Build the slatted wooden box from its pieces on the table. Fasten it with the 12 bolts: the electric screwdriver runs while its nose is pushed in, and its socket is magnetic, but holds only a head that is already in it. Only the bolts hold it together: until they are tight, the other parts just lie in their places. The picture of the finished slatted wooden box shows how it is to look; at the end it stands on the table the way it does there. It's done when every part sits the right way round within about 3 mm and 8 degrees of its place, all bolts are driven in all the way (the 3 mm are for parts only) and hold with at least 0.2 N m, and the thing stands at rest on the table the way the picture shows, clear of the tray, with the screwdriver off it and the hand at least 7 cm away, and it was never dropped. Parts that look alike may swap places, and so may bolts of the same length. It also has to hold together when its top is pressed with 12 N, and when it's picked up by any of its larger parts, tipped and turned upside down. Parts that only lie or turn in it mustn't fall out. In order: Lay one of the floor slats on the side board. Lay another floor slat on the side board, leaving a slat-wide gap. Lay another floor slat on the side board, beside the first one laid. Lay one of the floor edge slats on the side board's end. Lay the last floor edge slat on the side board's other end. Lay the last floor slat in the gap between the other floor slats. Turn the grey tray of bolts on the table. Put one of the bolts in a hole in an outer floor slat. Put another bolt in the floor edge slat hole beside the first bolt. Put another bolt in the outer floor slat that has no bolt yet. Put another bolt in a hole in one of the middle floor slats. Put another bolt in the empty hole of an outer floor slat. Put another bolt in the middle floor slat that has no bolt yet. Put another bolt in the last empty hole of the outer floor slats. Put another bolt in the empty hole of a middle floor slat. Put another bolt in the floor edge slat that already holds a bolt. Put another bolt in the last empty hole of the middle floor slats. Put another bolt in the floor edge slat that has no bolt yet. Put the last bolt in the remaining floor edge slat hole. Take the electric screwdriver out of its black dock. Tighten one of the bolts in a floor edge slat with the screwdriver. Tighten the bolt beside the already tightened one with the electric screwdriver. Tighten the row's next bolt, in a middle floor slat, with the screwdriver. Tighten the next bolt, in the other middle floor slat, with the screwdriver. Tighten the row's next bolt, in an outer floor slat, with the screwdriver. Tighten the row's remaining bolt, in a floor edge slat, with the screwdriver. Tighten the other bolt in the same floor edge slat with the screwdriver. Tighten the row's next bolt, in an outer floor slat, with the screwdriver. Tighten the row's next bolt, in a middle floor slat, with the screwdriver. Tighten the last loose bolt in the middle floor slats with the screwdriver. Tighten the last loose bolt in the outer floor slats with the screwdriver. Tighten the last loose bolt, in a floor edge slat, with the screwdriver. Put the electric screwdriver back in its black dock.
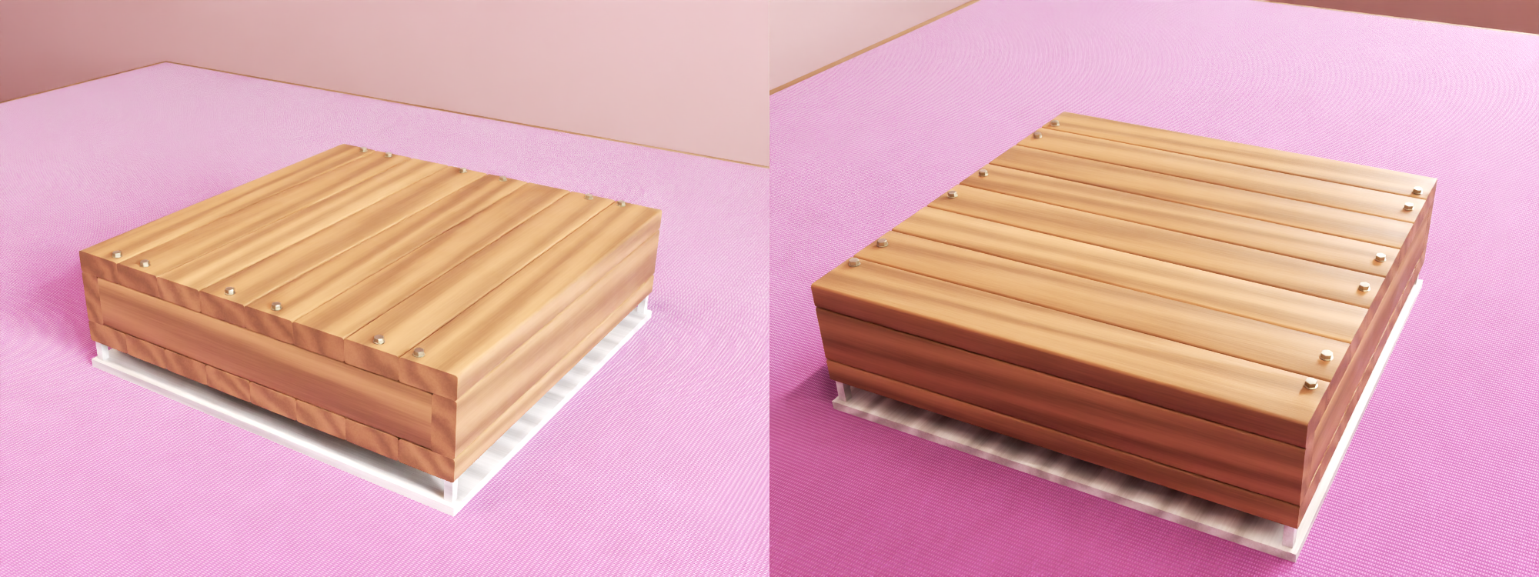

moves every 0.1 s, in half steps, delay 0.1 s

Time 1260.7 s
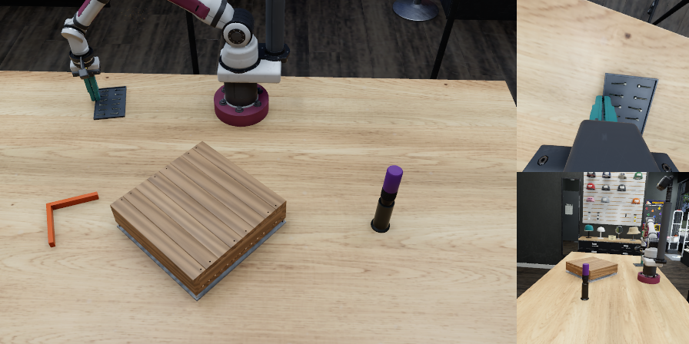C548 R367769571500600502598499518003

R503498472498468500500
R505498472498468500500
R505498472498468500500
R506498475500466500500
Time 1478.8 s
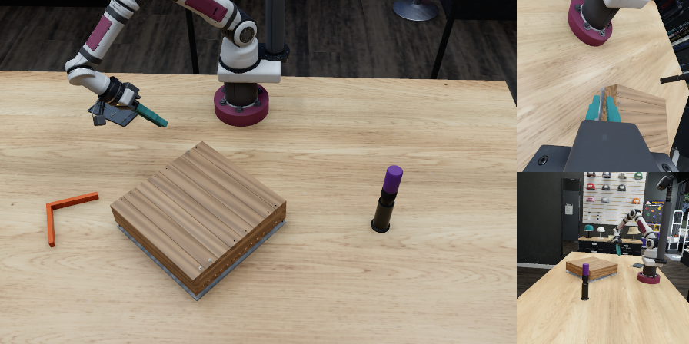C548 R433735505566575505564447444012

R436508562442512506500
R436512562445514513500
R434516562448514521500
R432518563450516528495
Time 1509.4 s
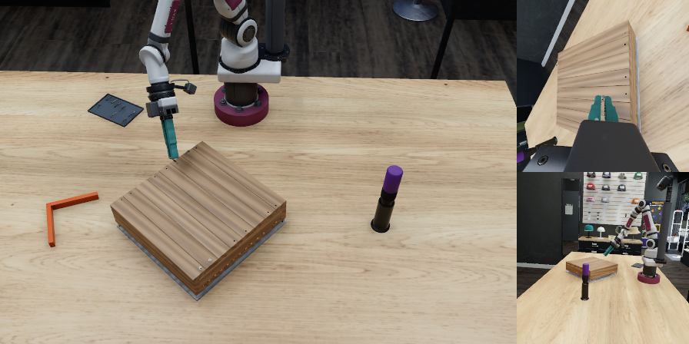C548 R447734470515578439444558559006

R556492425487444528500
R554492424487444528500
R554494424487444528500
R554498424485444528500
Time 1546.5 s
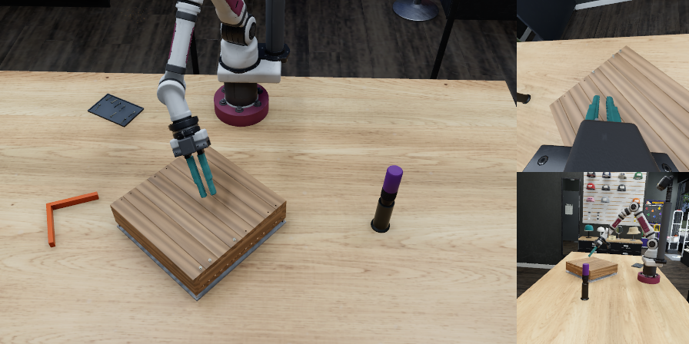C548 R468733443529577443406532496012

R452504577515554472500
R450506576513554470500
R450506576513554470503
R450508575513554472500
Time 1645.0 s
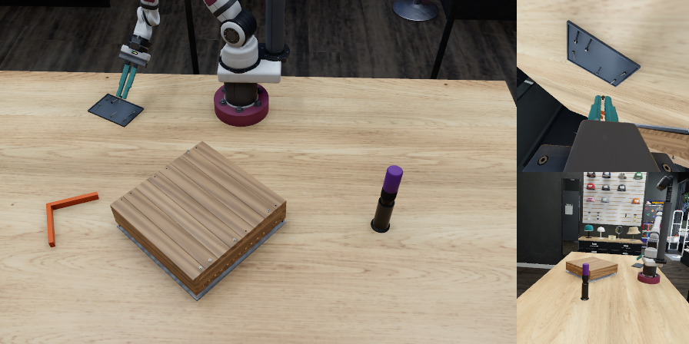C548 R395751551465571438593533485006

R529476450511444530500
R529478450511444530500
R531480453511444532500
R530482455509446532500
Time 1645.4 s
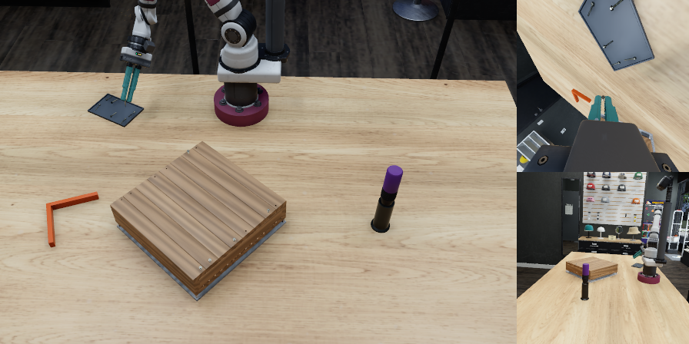C548 R401746540476570433581553526006

R529482452509446532500
R529482452507444532500
R528484454507444532500
R528484454504446533500
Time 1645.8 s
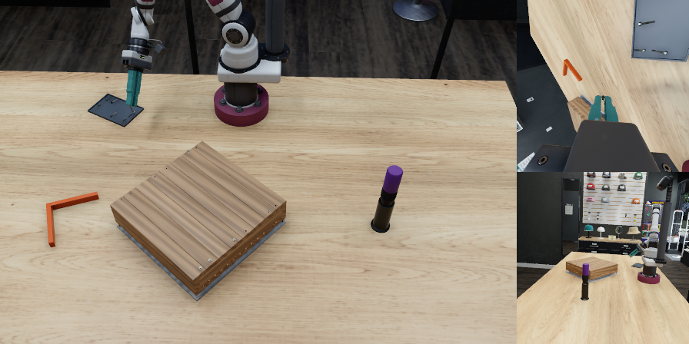C548 R408742530487570430549566557006

R528484454502446533500
R528486454502444533500
R528488456500444533500
R526488456500446533500
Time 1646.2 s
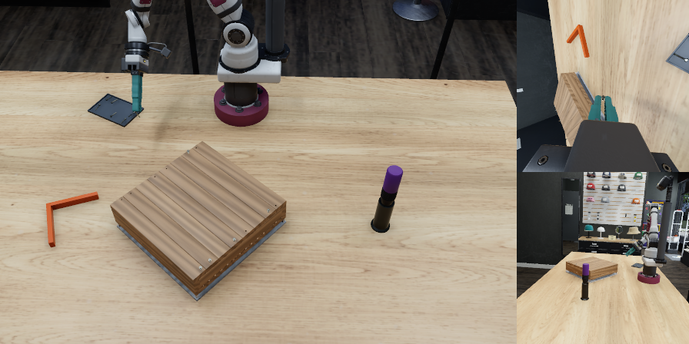C548 R414739520499571430505570571006

R526486456498446534500
R526488456498446534500
R526490456496446532500
R526490454494446532500
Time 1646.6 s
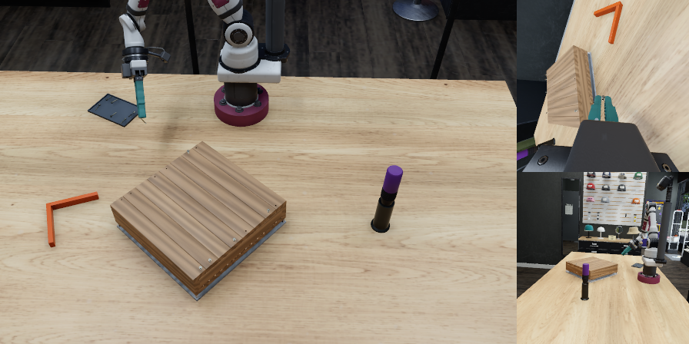C548 R420736511509572431459566563006

R524490454494446532500
R524492456492446531500
R524494454492446531500
R522494453491446531500
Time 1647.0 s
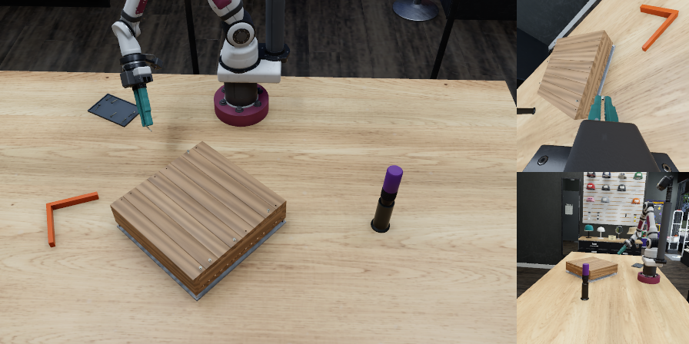C548 R425735501520573434424554536006

R522494453489446530500
R524496454489446530500
R524498454489446529500
R522500453487446528500
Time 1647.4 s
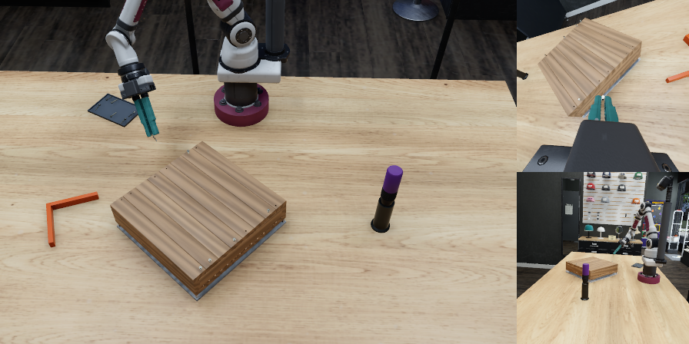C548 R430734491530574440406535497006

R523504451487446528500
R525508452485446528500
R522516455486450524500
R517524462488458520500
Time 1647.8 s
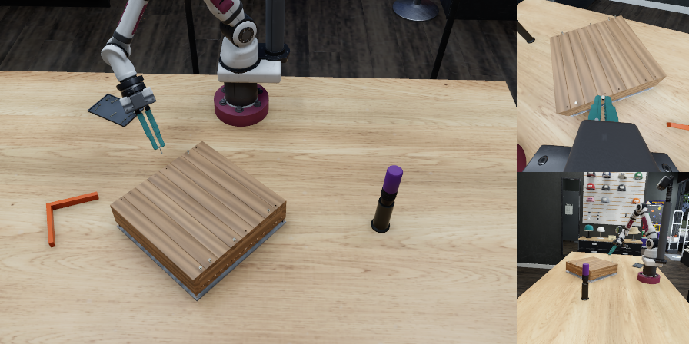C548 R436735481538576447411513456006

R513528474491470515500
R506526487495486507500
R501520496
hold
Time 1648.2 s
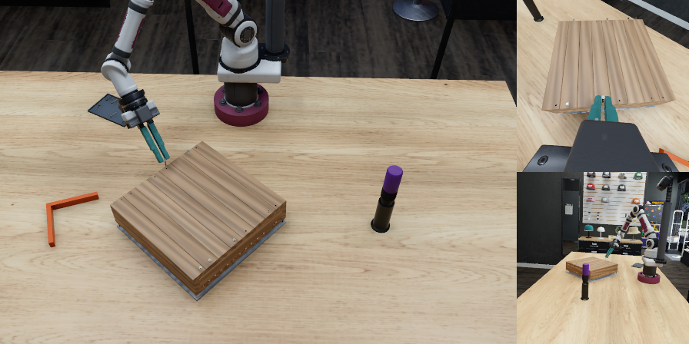C548 R438741476541577451421503439006

hold
hold
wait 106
R500504502
R500508502
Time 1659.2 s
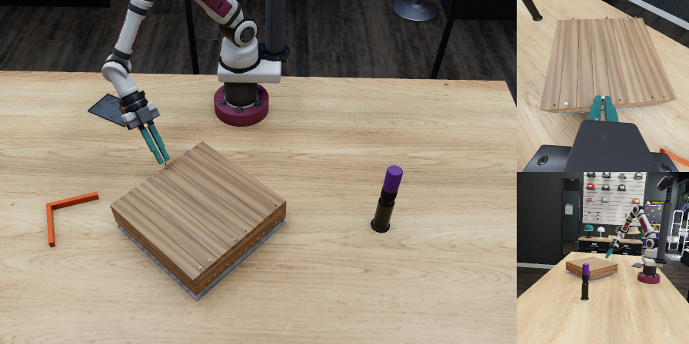C548 R438741476540577450420503440006

R500508500
hold
R500502500
R500504500
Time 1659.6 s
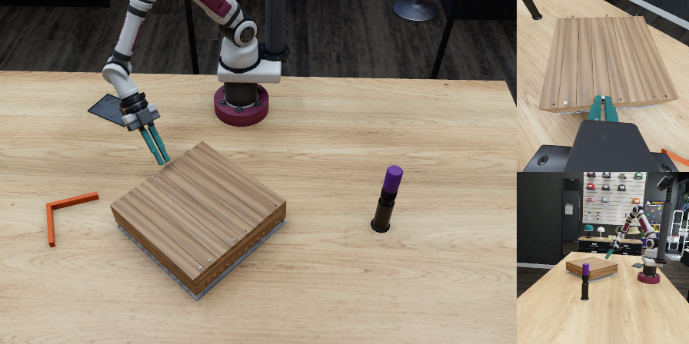C548 R438743476541577450420503440006

hold
R498504500
R498506500
hold
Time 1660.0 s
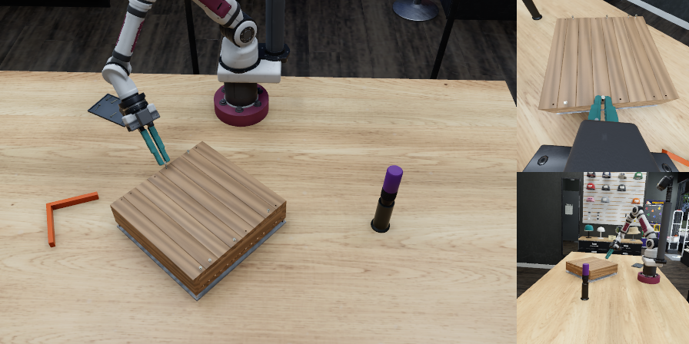C548 R438743476541576450420503440006

R500500500500500500500
hold
hold
hold
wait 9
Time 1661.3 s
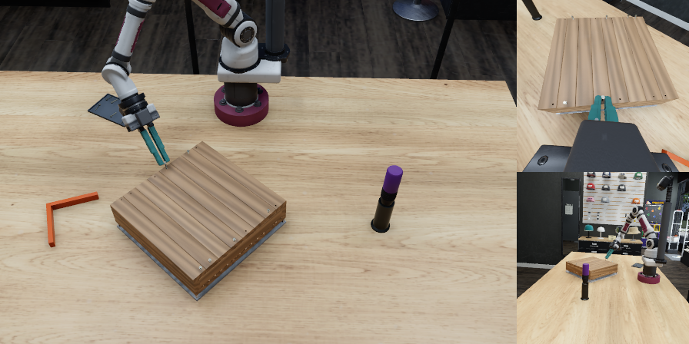C548 R438743476541576450420503440006

hold
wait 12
R502496500
R502492500
R500490500
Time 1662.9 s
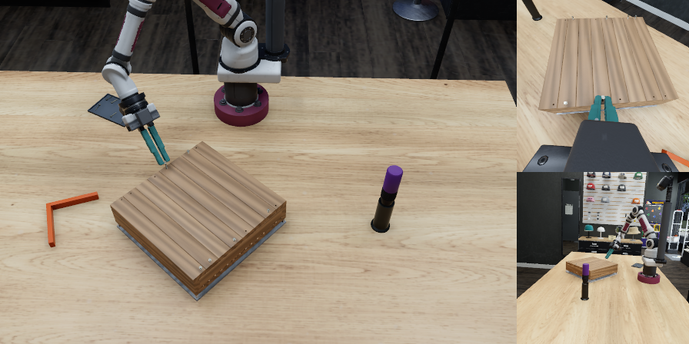C548 R438743476541576450420503440006

R500494500
hold
hold
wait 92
R500496500500500502500
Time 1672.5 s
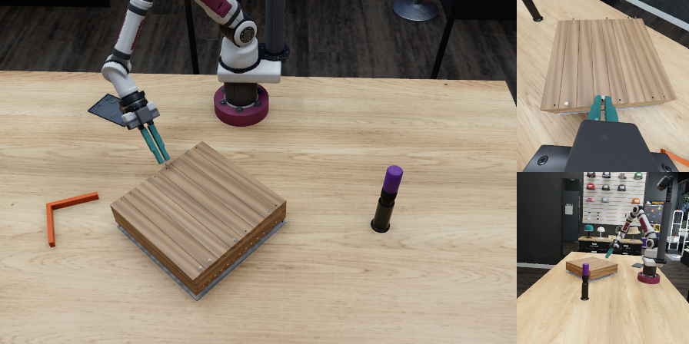C548 R438742476541576450420503440006

R500492500497500506500
R498494500495500507500
R498504500495500507500
R500508500
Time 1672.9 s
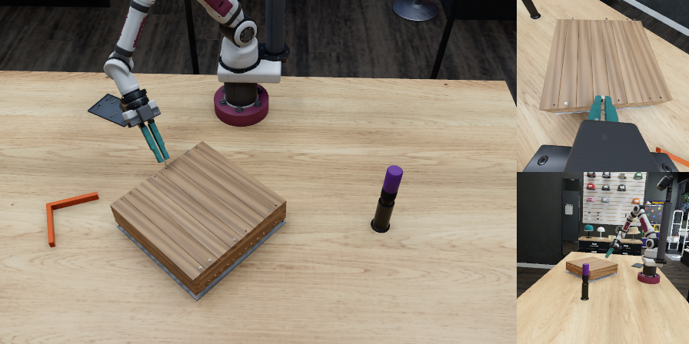C548 R438741476538577448420498440006

R500506500498500502500
hold
hold
hold
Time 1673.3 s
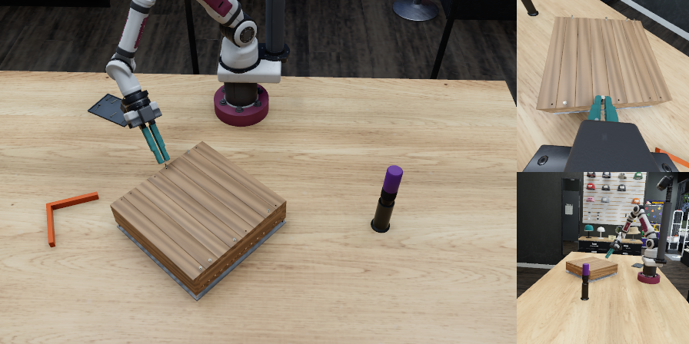C548 R438742476537576447420497440006

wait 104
R500502500
R500506500
R500506500
R500506500
hold
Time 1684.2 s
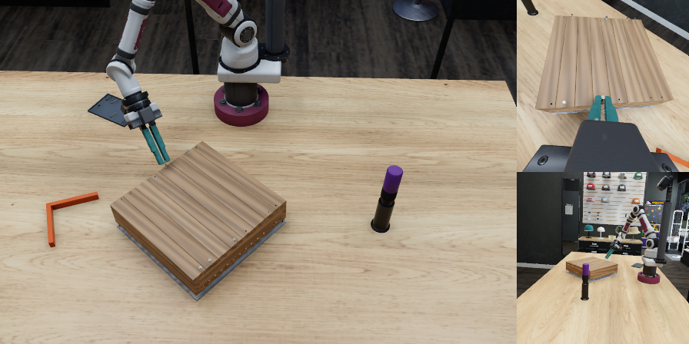C548 R438743476537576447420497440006

R500502502
R500502502
R500504500
hold
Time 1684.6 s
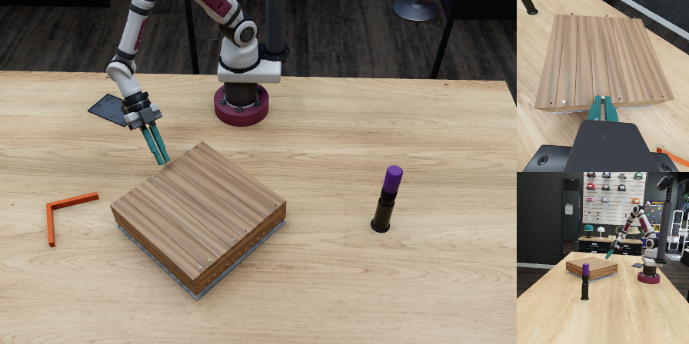C548 R438743476537576447420497440006

R500502500
R500504500
R500506500
R500508500
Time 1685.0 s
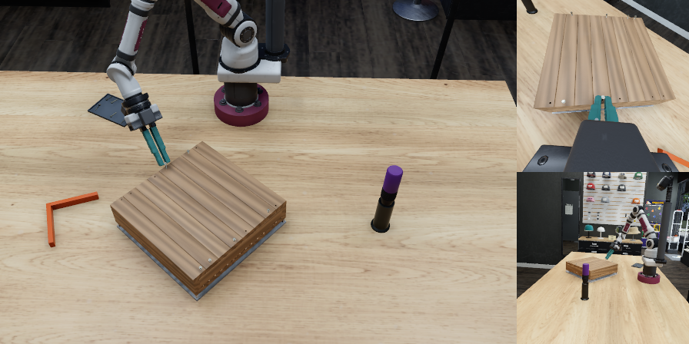C548 R438744476537576447420497440006

R500508500
R500506500
hold
hold
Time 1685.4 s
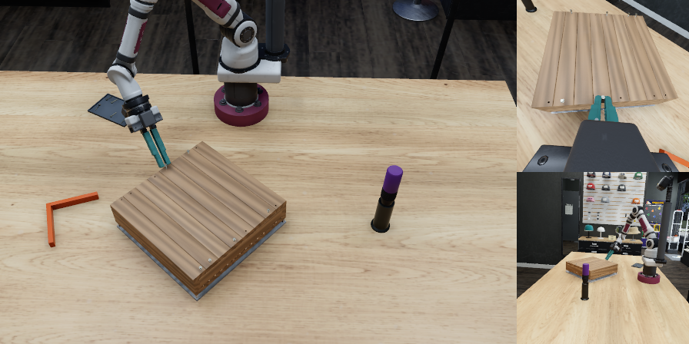C548 R438746476537576447420497440006

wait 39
R500500500500500500515
R500500500500500500506
hold
hold
hold
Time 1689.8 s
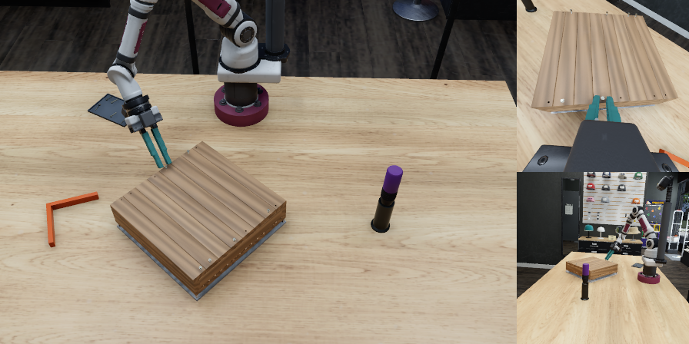C548 R438746476537576447420497440012

hold
hold
hold
hold
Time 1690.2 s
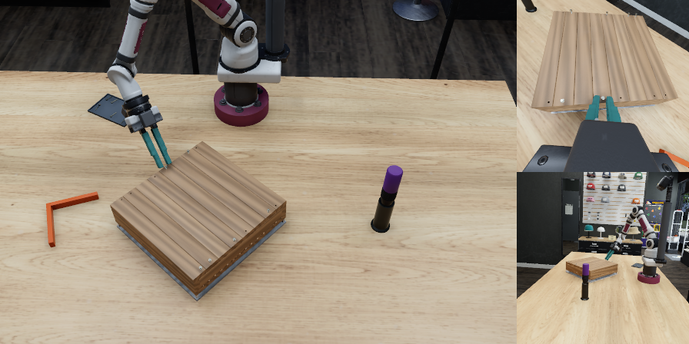C548 R438746476537576447420497440012

hold
hold
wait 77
R500494500
R500480500
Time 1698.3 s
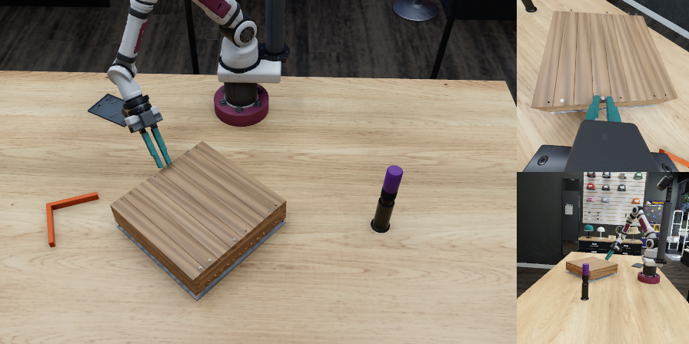C548 R438746476537576447420497440012

R497466506505500497500
R489458516514500488500
R478466531525502482500
R469492551541506477500
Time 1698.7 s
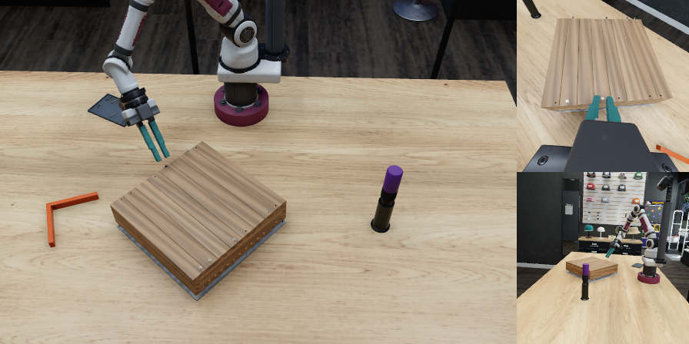C548 R436739478539577450420502440012

R458514568551508476503
R449526580556512481500
R444532588561514486500
R442534589562516493496
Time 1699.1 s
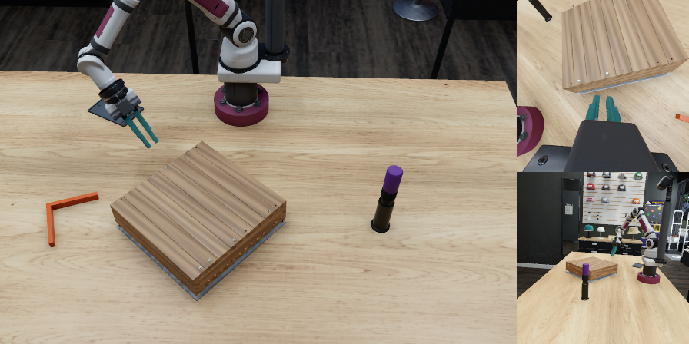C548 R428740492550583475419534452015

R439532591561518499495
R437532592560520505500
R435532592559522508505
R435530592561522513500
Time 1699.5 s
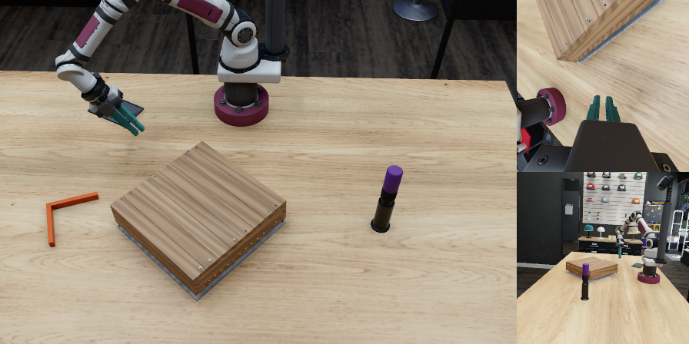C548 R415746511551586505416551483010

R435526592560522517500
R433524590557522520500
R436524586555522524500
R436526584554524526500
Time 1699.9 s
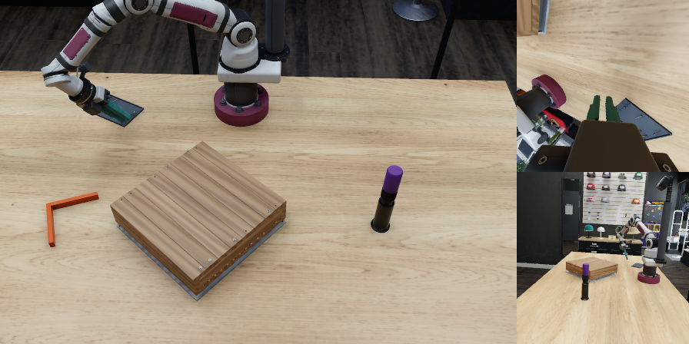C548 R401752530545583533411542518010

R439528579552522527500
R447532572548520529500
R458534556538516527500
R474534534523510518500
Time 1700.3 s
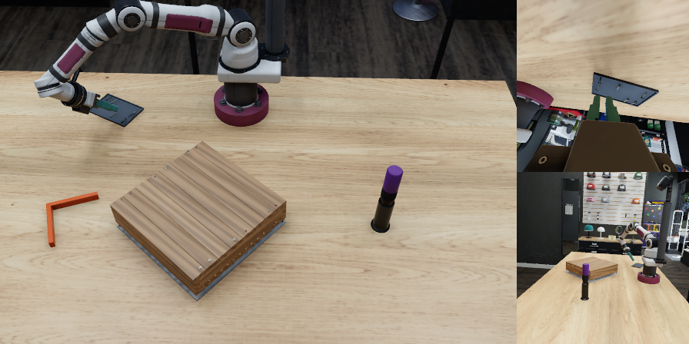C548 R388757547538575555411512545010

R487528516511504508500
R495516505506500503500
hold
R500500500
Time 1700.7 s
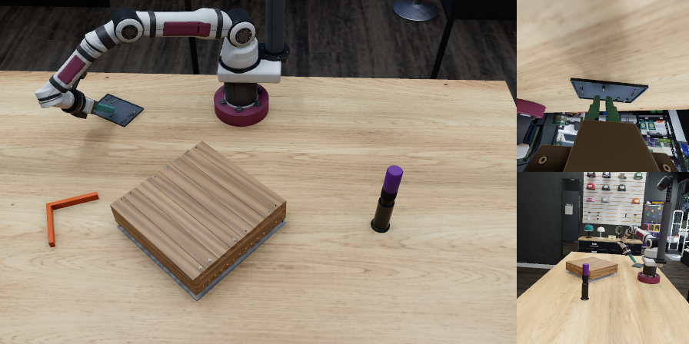C548 R384763551535571561413500550010

hold
hold
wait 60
R500502500
R500510500
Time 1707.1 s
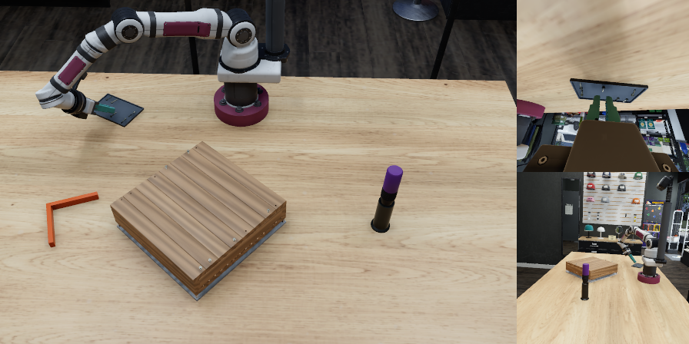C548 R384763551535571561413499550010

R500518500500502500500
R500518500
R500514500
R500512498
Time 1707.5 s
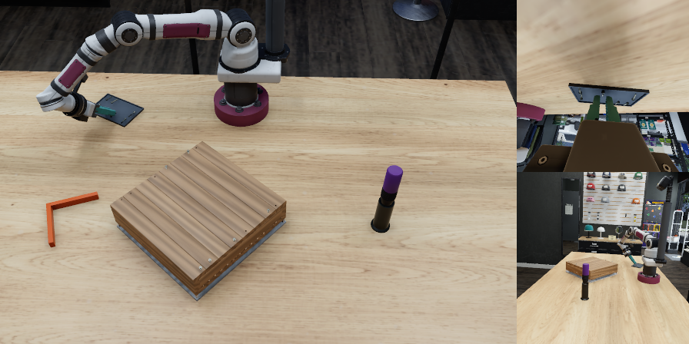C548 R384766551535571561414500550010

R500510498
hold
hold
R500500500500500500490
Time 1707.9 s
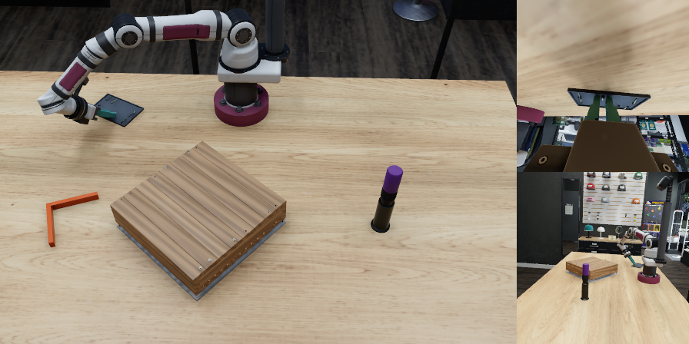C548 R384768551535571561414499550010

hold
hold
hold
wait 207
R502490500498500500500
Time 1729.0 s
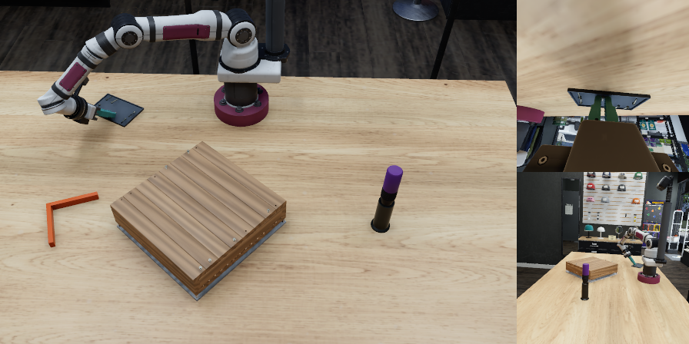C548 R384768551535571561414499550006

R502474498
R505460481491496494500
R512452455480488486500
R520454432467482480500
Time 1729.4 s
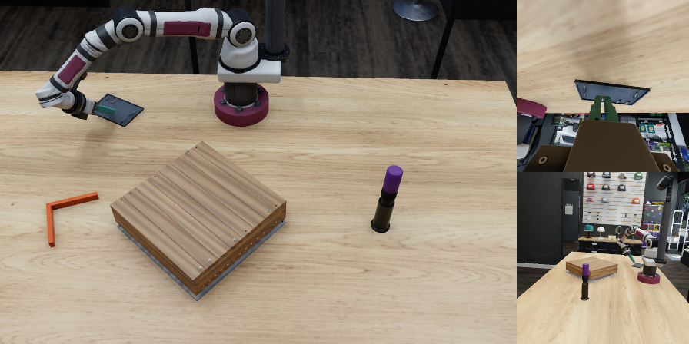C548 R385762548535573558412505548006

R527464415458476474500
R529470404454474474500
R531476402451472477500
R532476400451472479500
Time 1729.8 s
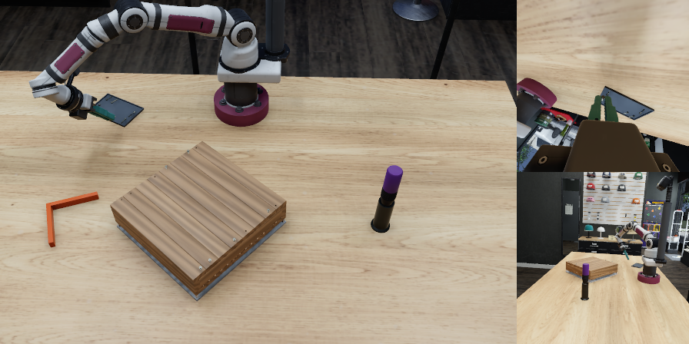C548 R391754530540582542408531525006

R532476398451470481500
R532476400448470483500
R532476398448470485500
R533476396448470487500
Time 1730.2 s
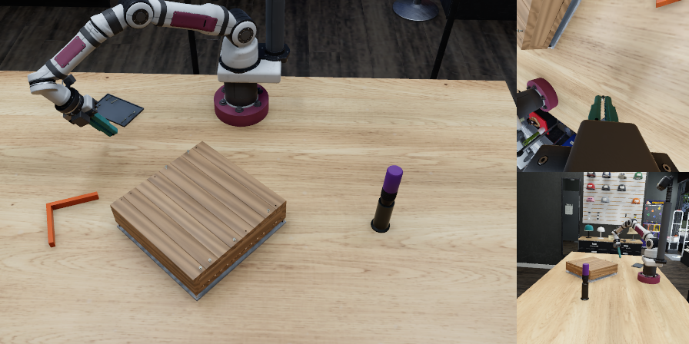C548 R398748509544588520412546490006

R534476396447470489500
R536474399447470491500
R535474403446468495500
R535472403446470497500
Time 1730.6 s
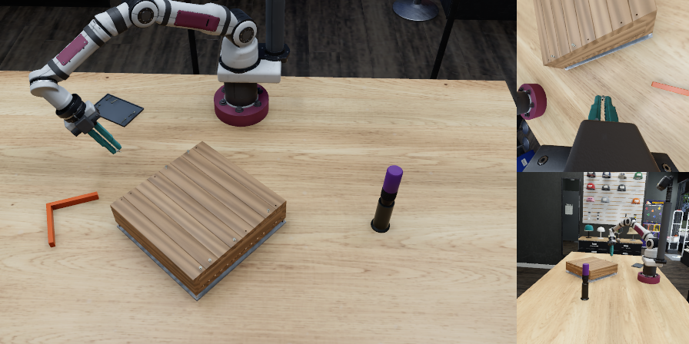C548 R405743487548588498422542453006

R535472403445470499500
R537474403445470500500
R537478405447472501500
R530492420453478502500
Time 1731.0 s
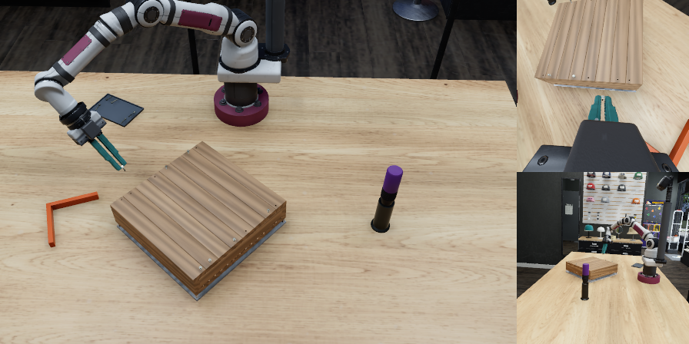C548 R413738466552583477437518424006

R523510441463484502500
R514520464477492502500
R504522487
R500514498
